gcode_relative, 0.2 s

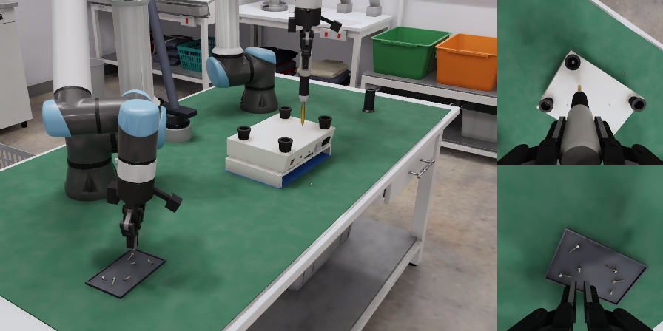R 416 -614 75, -11 -7 -99, 50 -86 0, 8. L 434 83 315, 1 0 -100, 50 -86 0, 34. Camera 1165 -1284 704, -51 75 -43, 83 56 1

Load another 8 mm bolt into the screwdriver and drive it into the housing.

T1 G91 G1 X-6.7 Y-2.9 Z-20.0 A0.0 B0.0 C0.0 S8.5
T2 G91 G1 X-1.6 Y-1.7 Z-5.2 A0.0 B0.0 C0.0 S24.6
